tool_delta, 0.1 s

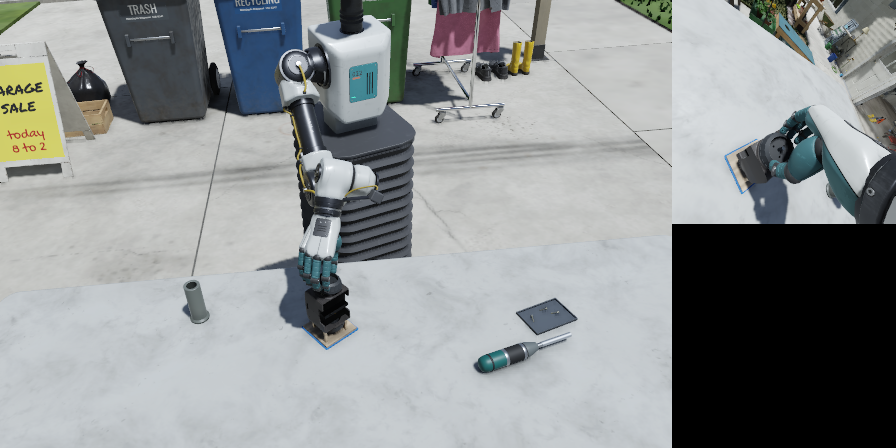R -63 827 962, -2 100 -2, -30 -3 -95, 46, tips 16 17 124, 21 78 125, 4 79 126, -12 75 122, -27 76 109. Base. Camera 1750, -3 58 81, 100 6 0

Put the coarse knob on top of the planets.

R500498509501500500484t500503500i501498501m500497500r500499500l500499500 B500500500
